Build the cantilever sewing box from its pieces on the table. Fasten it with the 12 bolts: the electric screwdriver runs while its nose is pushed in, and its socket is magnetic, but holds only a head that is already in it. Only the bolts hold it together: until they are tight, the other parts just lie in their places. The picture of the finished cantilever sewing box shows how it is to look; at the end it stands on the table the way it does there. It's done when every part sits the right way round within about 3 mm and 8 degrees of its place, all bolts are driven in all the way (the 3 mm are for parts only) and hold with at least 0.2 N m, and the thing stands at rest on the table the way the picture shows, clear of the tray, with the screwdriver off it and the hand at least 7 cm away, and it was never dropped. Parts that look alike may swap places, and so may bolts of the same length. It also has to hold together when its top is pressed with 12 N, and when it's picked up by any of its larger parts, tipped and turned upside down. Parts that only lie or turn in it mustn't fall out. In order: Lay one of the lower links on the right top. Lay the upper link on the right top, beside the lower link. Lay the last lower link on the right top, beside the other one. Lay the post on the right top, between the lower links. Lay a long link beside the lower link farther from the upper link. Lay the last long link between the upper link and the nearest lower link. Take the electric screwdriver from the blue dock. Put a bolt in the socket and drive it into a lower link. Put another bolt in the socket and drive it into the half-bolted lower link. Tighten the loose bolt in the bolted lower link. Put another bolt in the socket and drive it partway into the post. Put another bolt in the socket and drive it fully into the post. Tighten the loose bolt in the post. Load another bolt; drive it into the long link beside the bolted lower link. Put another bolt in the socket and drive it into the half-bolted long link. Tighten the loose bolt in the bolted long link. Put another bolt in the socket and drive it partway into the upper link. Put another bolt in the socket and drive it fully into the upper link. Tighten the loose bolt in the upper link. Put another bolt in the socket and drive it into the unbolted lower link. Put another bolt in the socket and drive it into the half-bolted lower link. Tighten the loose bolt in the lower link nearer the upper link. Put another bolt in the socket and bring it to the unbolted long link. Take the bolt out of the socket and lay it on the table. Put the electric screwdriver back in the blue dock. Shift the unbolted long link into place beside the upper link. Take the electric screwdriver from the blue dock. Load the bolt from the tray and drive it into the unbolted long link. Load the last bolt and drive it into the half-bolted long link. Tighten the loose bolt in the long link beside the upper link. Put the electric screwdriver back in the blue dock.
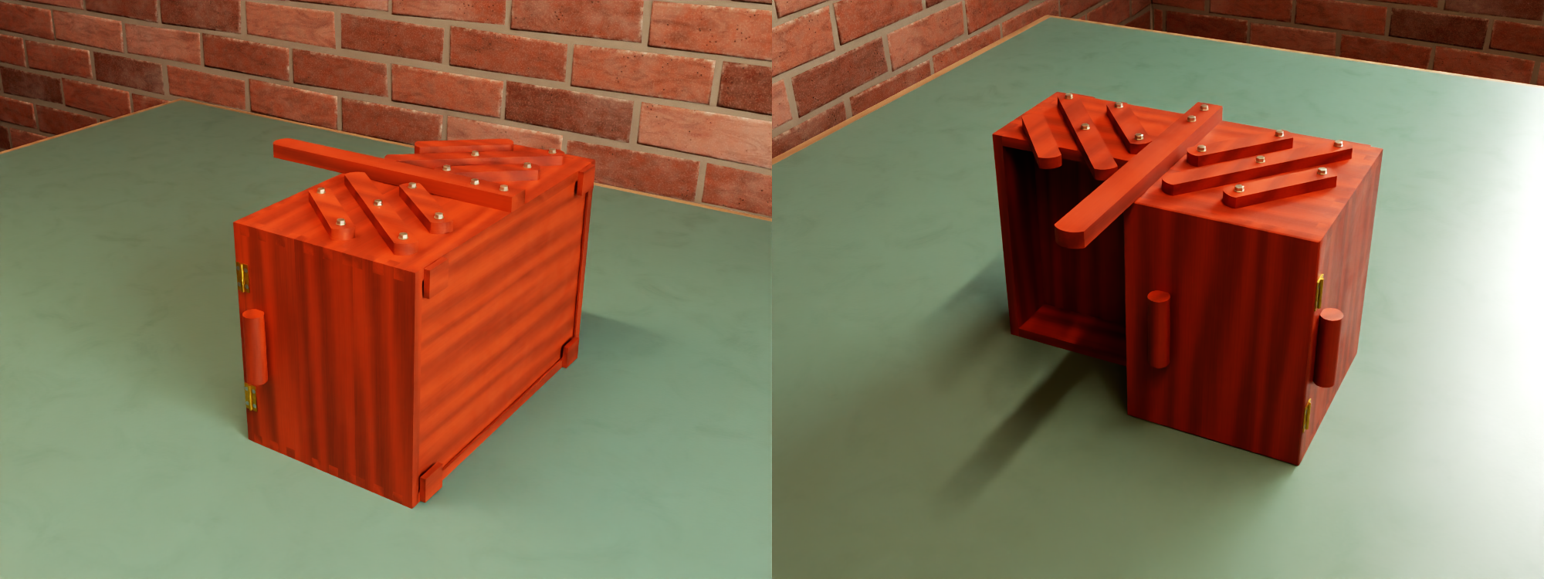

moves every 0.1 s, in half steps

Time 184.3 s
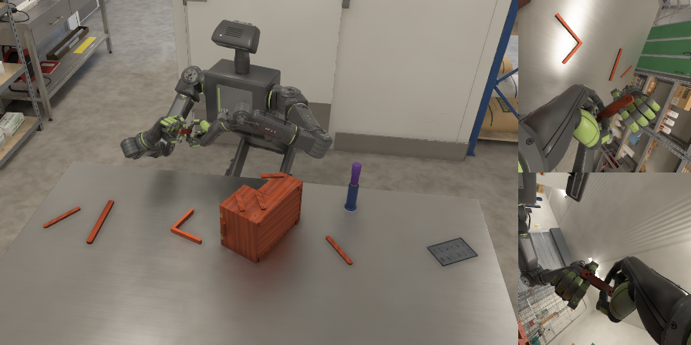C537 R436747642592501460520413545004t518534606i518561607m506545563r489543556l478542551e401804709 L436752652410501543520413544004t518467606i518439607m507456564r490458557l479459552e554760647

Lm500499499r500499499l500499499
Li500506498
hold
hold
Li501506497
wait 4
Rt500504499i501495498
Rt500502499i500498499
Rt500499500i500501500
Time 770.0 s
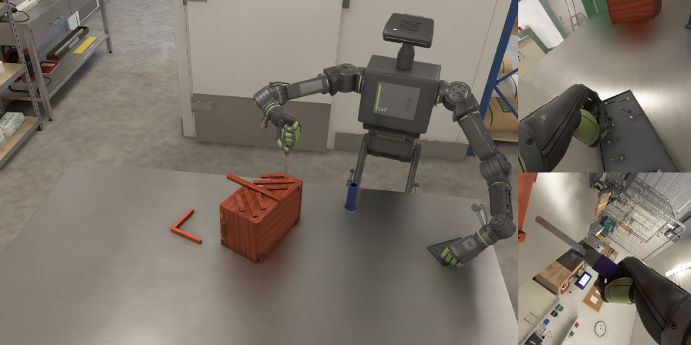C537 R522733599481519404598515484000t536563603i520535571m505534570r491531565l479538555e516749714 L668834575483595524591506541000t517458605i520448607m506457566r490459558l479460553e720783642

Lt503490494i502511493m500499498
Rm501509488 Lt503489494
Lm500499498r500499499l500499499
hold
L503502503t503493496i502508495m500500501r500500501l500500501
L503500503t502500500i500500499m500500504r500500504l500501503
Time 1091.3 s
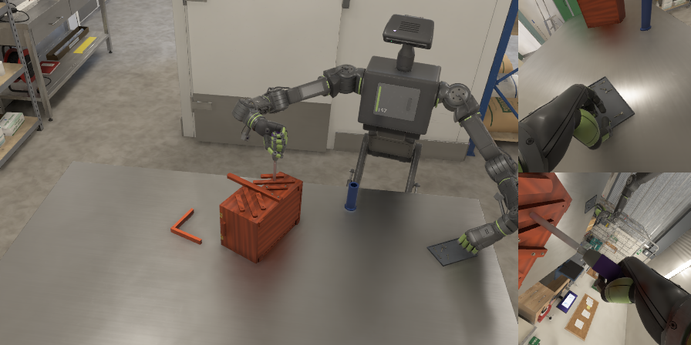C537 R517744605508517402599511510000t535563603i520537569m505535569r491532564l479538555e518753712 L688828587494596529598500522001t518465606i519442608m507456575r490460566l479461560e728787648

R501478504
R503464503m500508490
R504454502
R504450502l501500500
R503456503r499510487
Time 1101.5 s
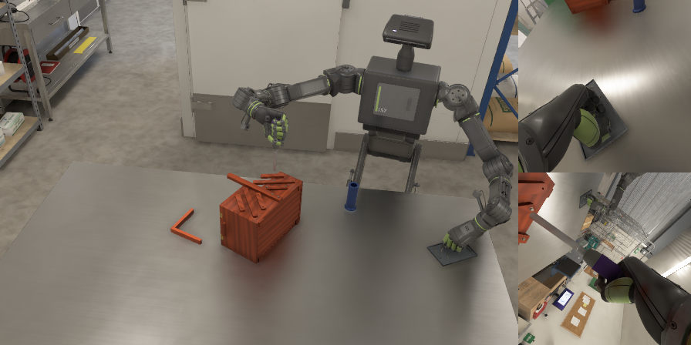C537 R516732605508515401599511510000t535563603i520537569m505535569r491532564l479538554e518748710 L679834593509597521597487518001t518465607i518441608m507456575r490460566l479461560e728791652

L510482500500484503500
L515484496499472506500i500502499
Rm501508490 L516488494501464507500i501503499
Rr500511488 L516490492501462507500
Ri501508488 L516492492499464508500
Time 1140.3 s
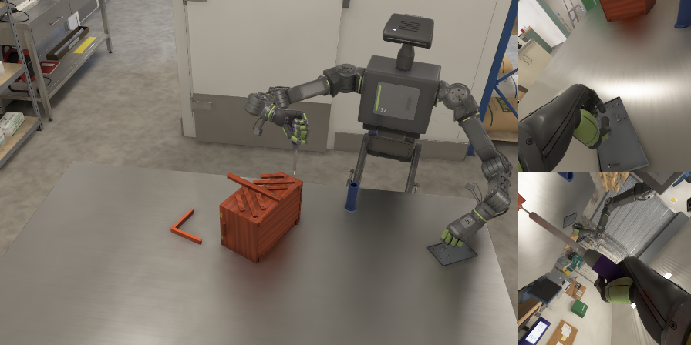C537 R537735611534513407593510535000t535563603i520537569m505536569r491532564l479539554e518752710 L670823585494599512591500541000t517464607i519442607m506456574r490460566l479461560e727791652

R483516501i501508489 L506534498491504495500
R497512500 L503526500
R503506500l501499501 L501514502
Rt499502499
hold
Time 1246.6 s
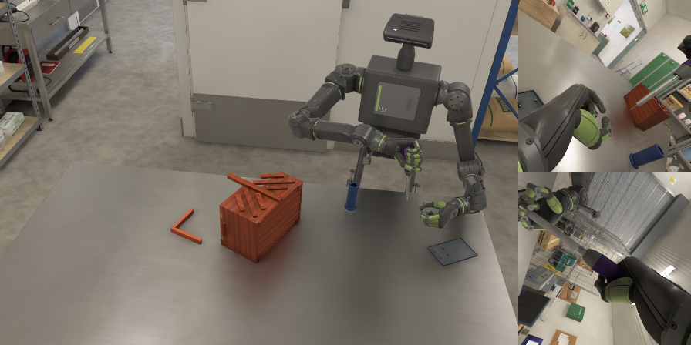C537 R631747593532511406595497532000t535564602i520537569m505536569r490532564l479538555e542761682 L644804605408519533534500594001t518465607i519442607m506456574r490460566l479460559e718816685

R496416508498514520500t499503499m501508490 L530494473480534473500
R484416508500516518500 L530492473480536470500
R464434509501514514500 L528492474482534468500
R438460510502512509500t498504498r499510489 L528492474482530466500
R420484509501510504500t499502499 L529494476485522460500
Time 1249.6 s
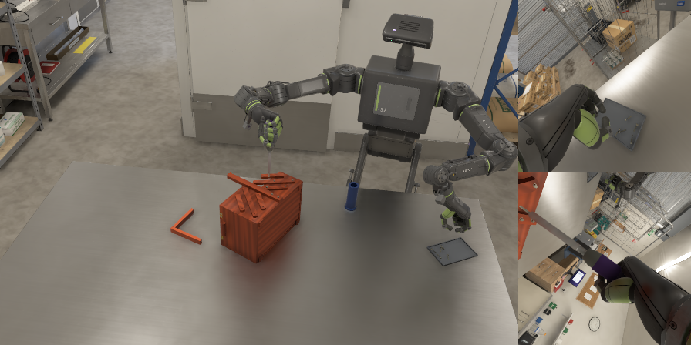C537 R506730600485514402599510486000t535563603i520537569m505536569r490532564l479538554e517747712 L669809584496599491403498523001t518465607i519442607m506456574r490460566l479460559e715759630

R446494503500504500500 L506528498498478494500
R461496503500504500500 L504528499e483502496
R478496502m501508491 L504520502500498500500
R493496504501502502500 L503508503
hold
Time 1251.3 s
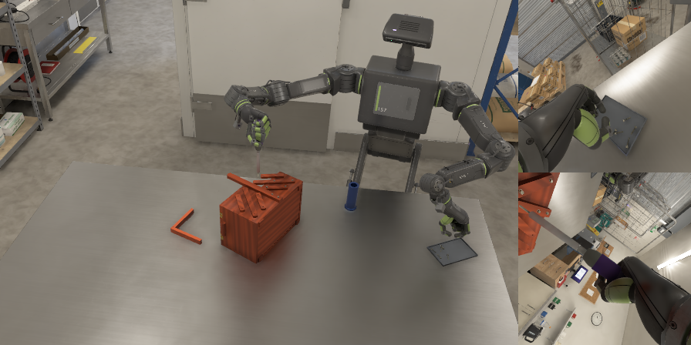C537 R497730600482514403598510483000t535563603i520537569m505536569r491533564l480538555e518744709 L670814583498599490401500517001t518465607i519442607m506456574r490460566l479460559e712759630

Ri500507488 B501484513
B503471523
B504460531
B505451537
Ri501507488r499510488 B505446541
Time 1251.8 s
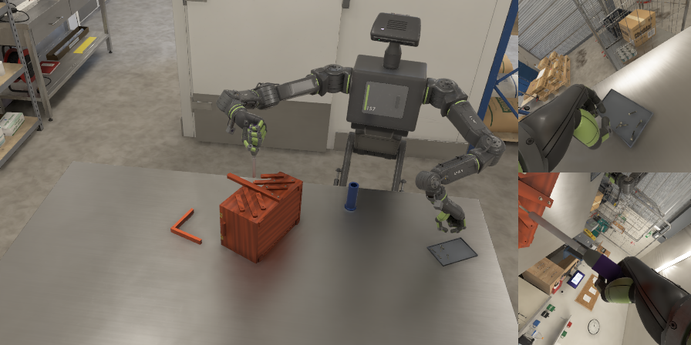C537 R494730591491514401599510492000t535563603i519537569m505536569r491533564l479538555e505744701 L667814590499599490400500508001t518465607i519442607m506456574r490460566l479460559e704759640

Rt499503498 B506444543
B506444544
Rm500508491 B505449541
B504456535
Rt499502499 B503465528
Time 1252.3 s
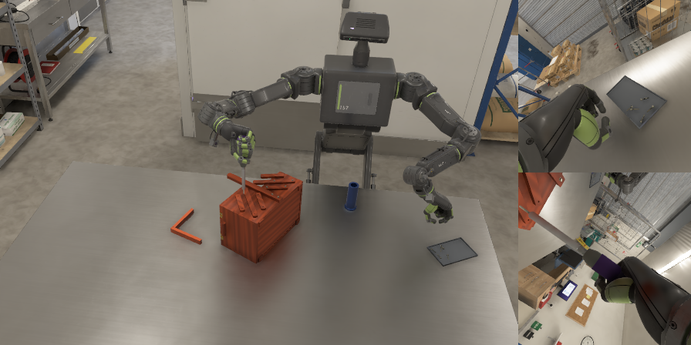C537 R489730576506514401599509508000t535564603i520537569m505536569r491532563l479538554e484744686 L660814601501599490400500492001t518465607i519442607m506456574r490460566l479460559e690759656

B502475519
B501488509
hold
Rm501508491
hold
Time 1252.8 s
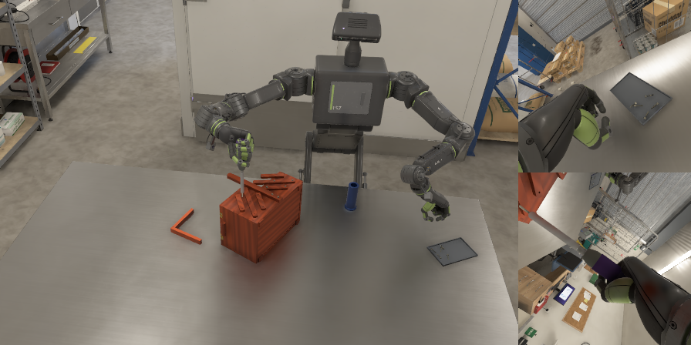C537 R489729572510514401599510511000t535564603i520537569m505536569r491532563l479538554e479744682 L660814603501599490401500489001t518465607i519442607m506456574r490460566l479460559e687759660

Ri502507489
hold
hold
hold
hold
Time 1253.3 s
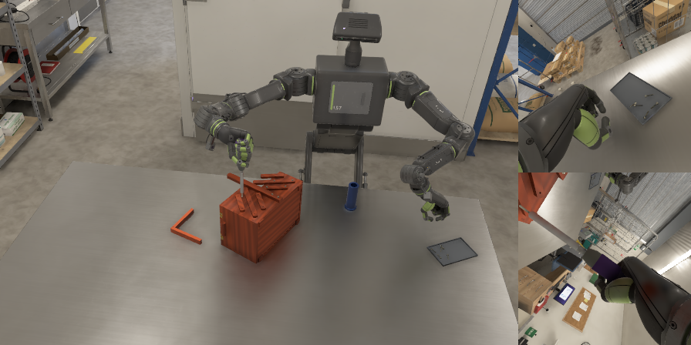C537 R488730572510514401599510511000t535564603i520537569m506536569r491532563l480538555e479744682 L659814603501599490401500489001t518465607i519442607m506456574r490460566l479460559e686759659

Rm500508490
Rr500511489
hold
Rm499508491
Ri501507489
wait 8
Ri500507489
hold
hold
Rl500501500
Rm500508490
hold
Rt499503498i501507489
Rr499510488l501500500
R503498503
R504512502m501508491l501499500
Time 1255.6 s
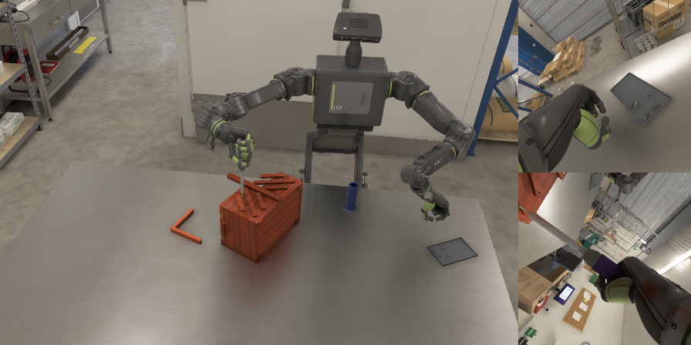C537 R489730572510514401599510511000t535564602i520537569m505536568r491533563l479539554e479744682 L659814603501599490401500489001t518465607i519442607m506456574r490460566l479460559e686759659

R504528499t499502499
R503532500
R504522502i502507489
R503508503
hold
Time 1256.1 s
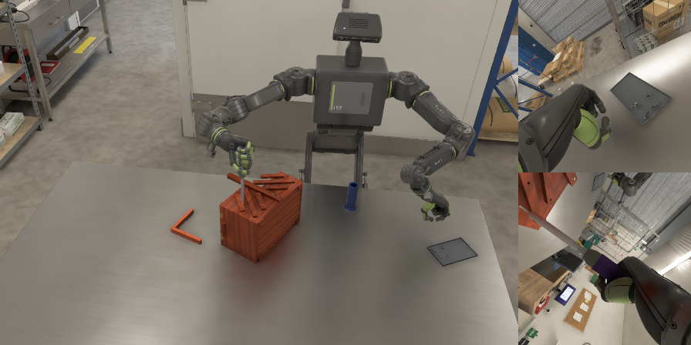C537 R489736571510514401599510511000t535564602i520537569m506536568r491532563l479538554e478748683 L659814603501599490401500489001t518465607i519442607m506456574r490460566l479460559e686759659

Rm500508491
hold
Rr499511489
hold
Rm499508491
Rt499502499
Ri501507489
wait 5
Rr500510489
Rl500501500
Rm500508491
hold
hold
hold
hold
Rl501499500
Rm501508490
Ri500508489
hold
hold
hold
hold
Ri501507489m500508491
Rt499503499
R504498502t499503498
R503500500
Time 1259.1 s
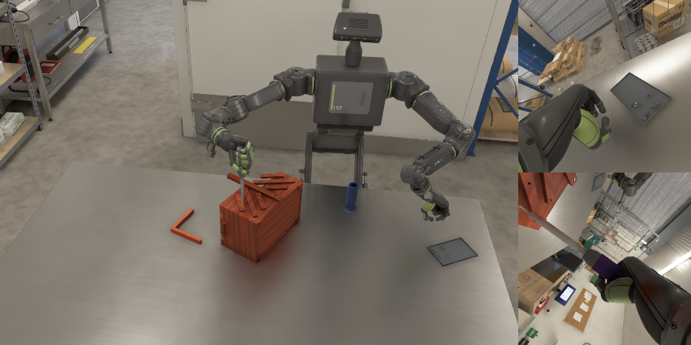C537 R489736571510514401599510511000t535564603i520537569m506536569r491533564l479538554e478748683 L659814603501599490401500489001t518465607i519442607m506456574r490460566l479460559e686759659

R502502496l500501501
R502502493t499502499
R502502493m499508491
R501500494
R503498497i502507489l501500500
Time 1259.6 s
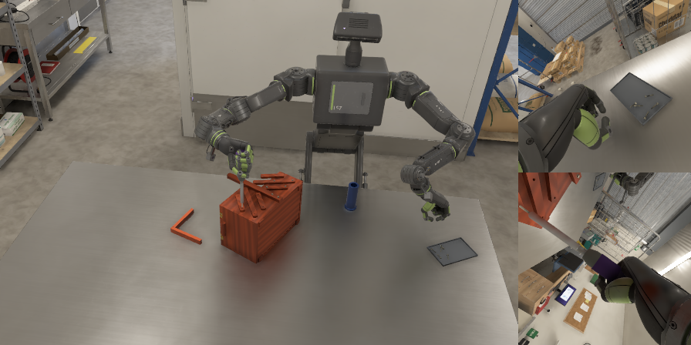C537 R489738569510514401599510511000t535564602i520537569m505536569r491533564l479539555e480747681 L659814603501599490401500489001t518465607i519442607m506456574r490460566l479460559e686759659

R503498500t499501499
R501500502
hold
R504498505
R504498505m500508490l500499499
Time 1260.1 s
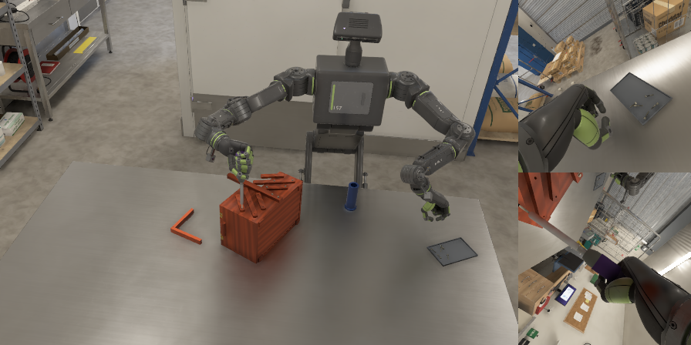C537 R489739569510514401599510511000t535563602i520537569m505536569r491533564l479538555e481747680 L659814603501599490401500489001t518465607i519442607m506456574r490460566l479460559e687759659

hold
R503498503
R503500503
Ri501507489
R503498503
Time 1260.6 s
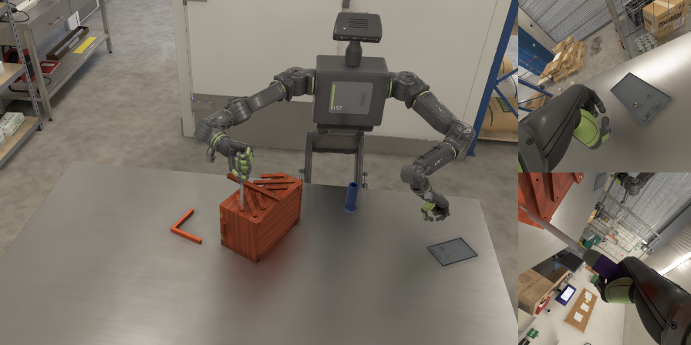C537 R489740569510514401599510511000t535563602i520537569m505536568r491533564l479538554e481748680 L659814603501599490401500489001t518465607i519442607m506456574r490460566l479460559e687759659

R503498503
R503500503
R504500505m501508491
R504500505
R503500503
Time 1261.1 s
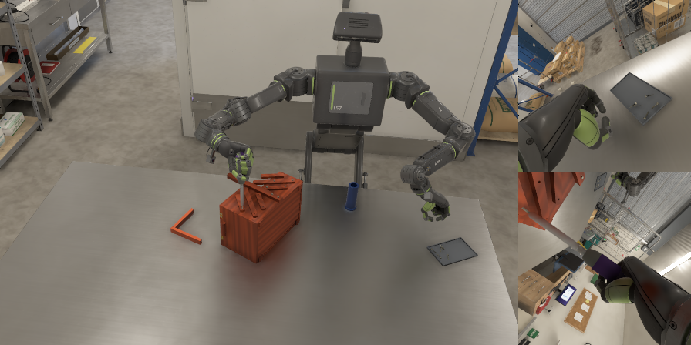C537 R489740569510514401599510511000t535563602i520537569m506536568r491533564l479538554e481748681 L659814603501599490401500489001t518465607i519442607m506456574r490460566l479460559e687759659

R503502503
R504502505l500501501
R503500503m500508491
R503498503r499510489
Ri500507488
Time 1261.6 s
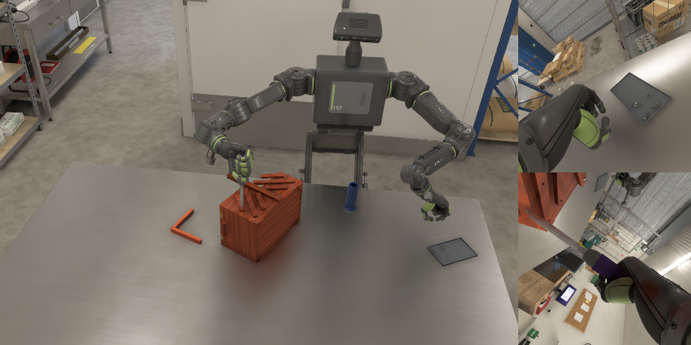C537 R489742569510514401599510511000t535563602i520537569m506536569r491533564l479538555e481749681 L659814603501599490401500489001t518465607i519442607m506456574r490460566l479460559e687759659

R503498503
hold
Rt499502499l501500499
Rm499508491
Rt499503499l501499499
Rl500499500
Ri501508489
Rt499504498
Rm500508491
R503498503
R503502503i502507489
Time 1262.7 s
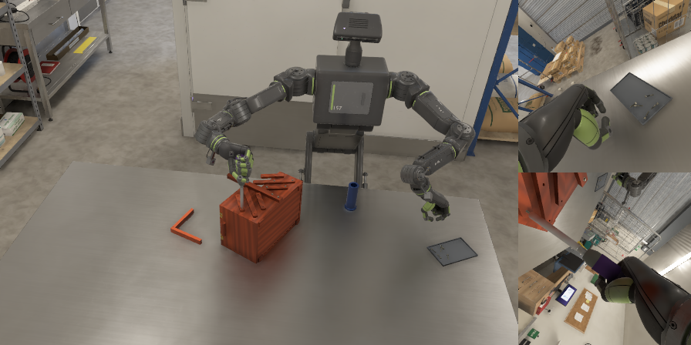C537 R489742569510514401599510511000t535564603i519537569m505536569r491533564l479537555e481749681 L659814603501599490401500489001t518465607i519442607m506456574r490460566l479460559e687759659

R503508503t499504498
R503510503t499503498
R503512500t499502499m501508491
Rt499501499
R503510500l500501500
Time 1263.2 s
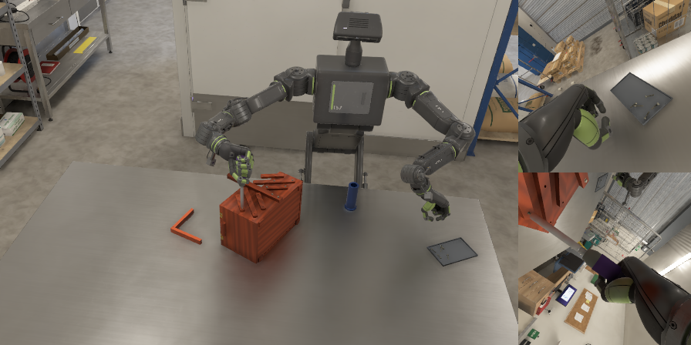C537 R489743569510514401599510511000t535564603i520537569m506536569r490533564l479537555e481750680 L659814603501599490401500489001t518465607i519442607m506456574r490460566l479460559e686759659

Rr500510489
R501510502
hold
hold
R500510500
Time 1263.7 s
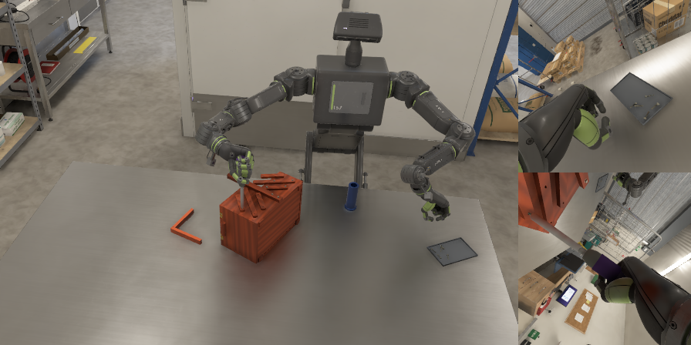C537 R489743568510514402599510511000t535563603i520537569m506536569r491533564l479538555e481749680 L659814603501599490401500489001t518465607i519442607m506456574r490460566l479460559e686759659

hold
R501510502
Rl501499500
R500510503m500508490
hold
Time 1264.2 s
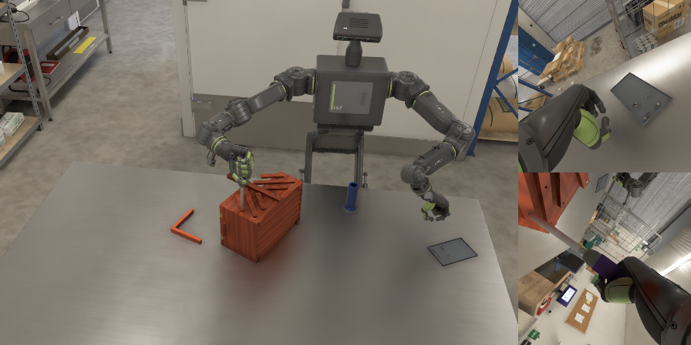C537 R489744568510514402599510512000t535563603i520537569m506536569r491533564l479538555e481749680 L659814603501599490401500489001t518465607i519442607m506456574r490460566l479460559e686759659

Rl500500499
R501510502
hold
hold
R498512501
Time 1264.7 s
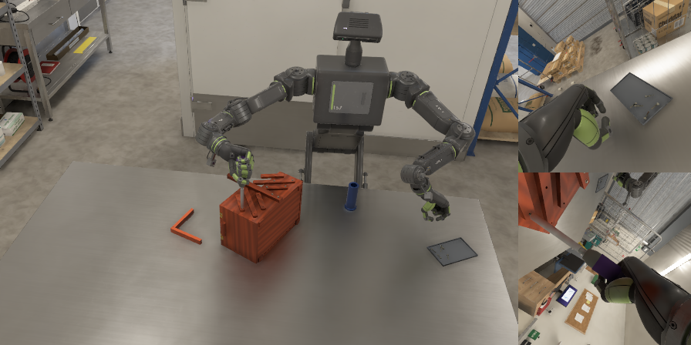C537 R489744568510514402599510512000t535563603i520537569m506536568r491533563l479538554e481750680 L659814603501599490401500489001t518465607i519442607m506456574r490460566l479460559e686759659

Ri501507489
R501510502
R501510502l500500501
hold
hold
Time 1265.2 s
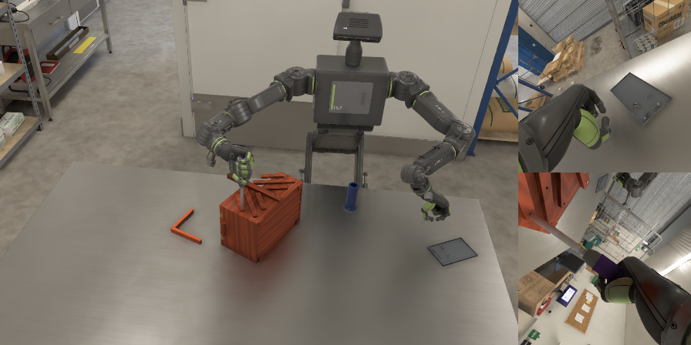C537 R489744568510514402599510512000t535563603i520537569m506536568r491533564l479538555e481750680 L659814603501599490401500489001t518465607i519442607m506456574r490460566l479460559e686759659

Rm499508491
R501512502
hold
Rm500508491
R498510501
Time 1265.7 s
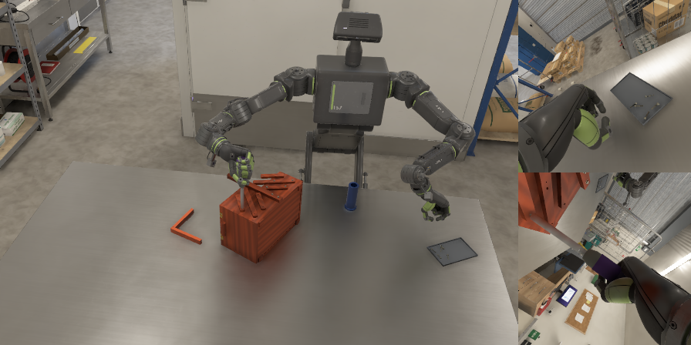C537 R489744568510514402599510512000t535563603i520537569m505536568r491533564l479538555e481750680 L659814603501599490401500489001t518465607i519442607m506456574r490460566l479460559e686759659

hold
hold
hold
Rm501508491
Rl500501500
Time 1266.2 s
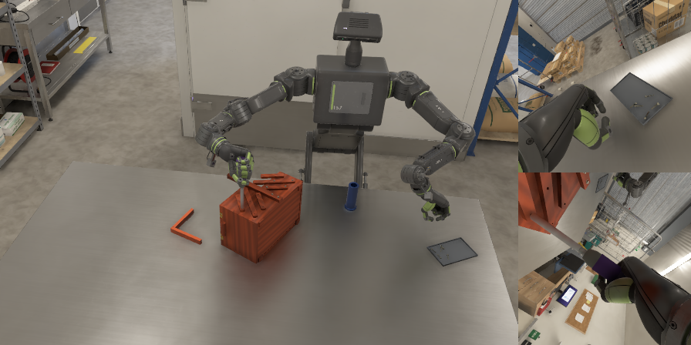C537 R489744568510514402599510512000t535563603i520537569m505536568r491533564l479538555e481750680 L659814603501599490401500489001t518465607i519442607m506456574r490460566l479460559e686759659

hold
R501508502
R500506503
R500502503
R500500503
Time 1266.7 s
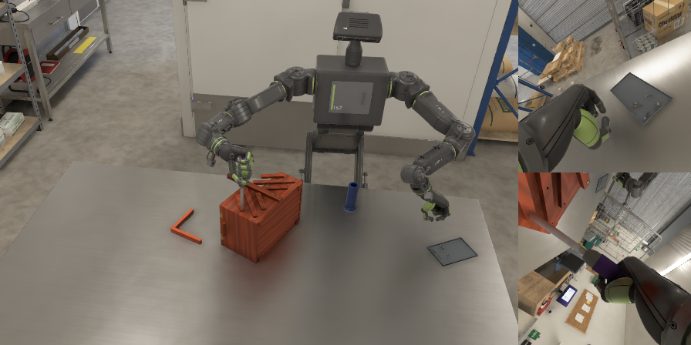C537 R489744568510514402599510511000t535563603i520537569m506536569r491533564l478538555e481750680 L659814603501599490401500489001t518465607i519442607m506456574r490460566l479460559e686759659

R501496504497500500500l501499499
R501492504
R501484504m500508491
R501472504
R503456503
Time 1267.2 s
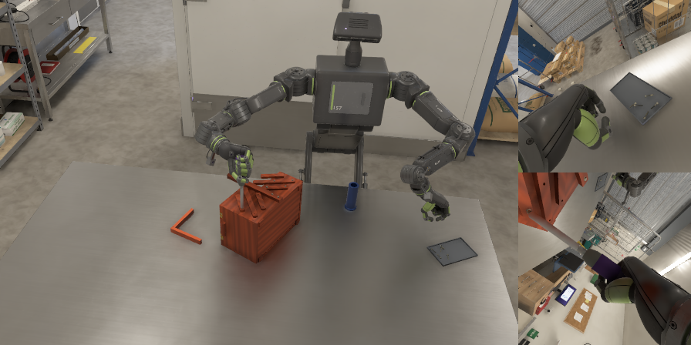C537 R488741568510513401599510511000t535563603i520537569m506536569r491533564l479537554e481749681 L659814603501599490401500489001t518465607i519442607m506456574r490460566l479460559e686759659

R504450505
R504452505
R503462503l500500501
R504476502
hold
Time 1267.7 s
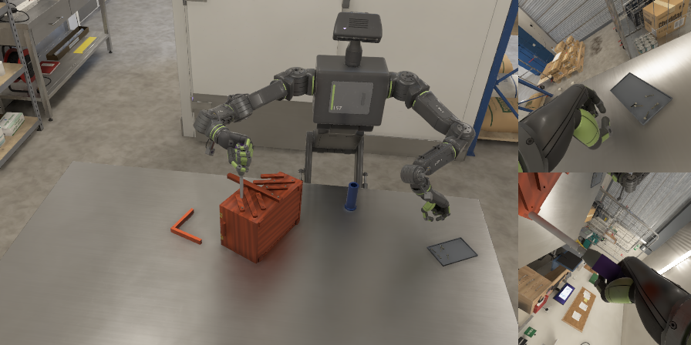C537 R489731568510513401599510511000t535563603i520537569m506536569r491533564l479537554e482743679 L659814603501599490401500489001t518465607i519442607m506456574r490460566l479460559e687759659

hold
Rm499508491
Rl500501500
hold
hold
Rm500508491
hold
hold
hold
Rl501499500
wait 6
Rm501508491
hold
Rl500501500
Rr499510488
hold
hold
Rm500508491
Ri500507488
hold
hold
Rt499502499
Rt499503499m499508491
Rl501499500
Rt499503498i501508489
Rt499504498
Rt499504497
hold
Ri502507489m500508491
Rt499504498
Rr500511489
Rt499502499l500501500
Rt499501499m501508490
hold
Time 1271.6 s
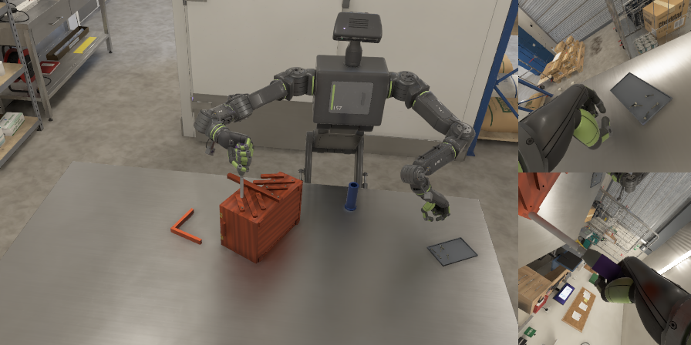C537 R489731568510513401599510511000t535563602i520537569m506536568r491533564l479538554e482743679 L659814603501599490401500489001t518465607i519442607m506456574r490460566l479460559e687759659

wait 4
Rm500508491l500499500
hold
Rl501500500
hold
hold
Ri501507489m499508491
hold
Rr499510489
Rl500500501
hold
hold
hold
Rl501500500
hold
hold
Rm500508491
hold
hold
Rl500500499
Rm501508490
Ri500508489
hold
hold
hold
Rt499503499
Ri501507489m500508491l501500500
hold
Rt499503498 L503498500
L508502491500504500500
Rt499504498 L516506476500510500500
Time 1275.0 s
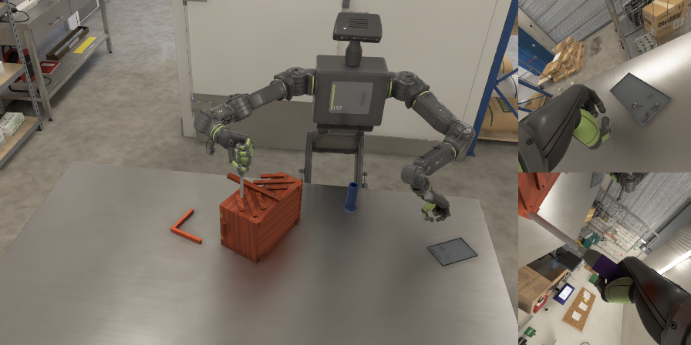C537 R489731568510513401599510511000t535564603i519537569m506536569r491533564l479538554e482743679 L660814603501599490401500489001t518465607i519442607m506456574r490460566l479460559e686759659

Ri502507488 L525510458500518500500
Rt498504498 L532516445500524500500
Rt499503498 L537522435498528501500
Rt499502499m499508491 L540528433497528500500
Rl500500501 L531536453499520498500
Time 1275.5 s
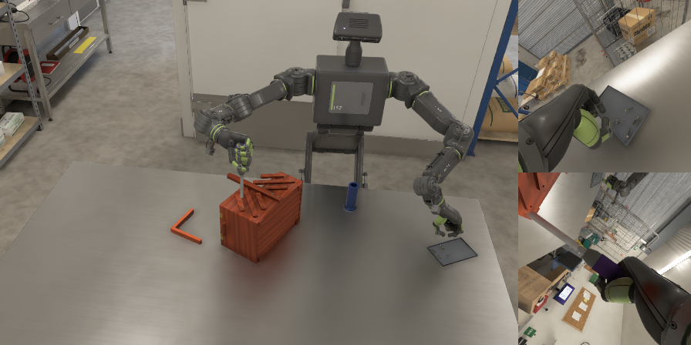C537 R489731568510513401599510511000t535564603i520537569m506536569r491533564l479538554e482743679 L668820587499599490401500511001t518465607i519442607m506456574r490460566l479460559e685760658

L516540476499512498500
Rt499502499 L506534492
L504524502498502501500
L503512503
hold
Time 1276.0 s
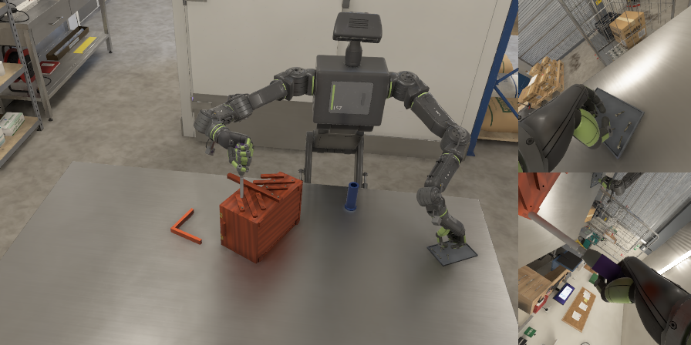C537 R489731568510513401599510511000t535563603i520537569m505536569r491533564l479538555e482743679 L670828583498599490401500517001t518465607i519442607m506456574r490460566l479460559e683763658

Rm500508491
hold
Rr500510488
hold
Rl500500499
hold
Ri501508489m501508491
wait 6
Rm500508490l500500501
Rr499510489
hold
Rm499508491
hold
hold
hold
hold
Rl500500499
hold
hold
Rm500508491
hold
hold
hold
hold
Rm501508491
Rl501500500
hold
hold
hold
hold
Rm500508491
hold
Rr500511489
Rl501500501
hold
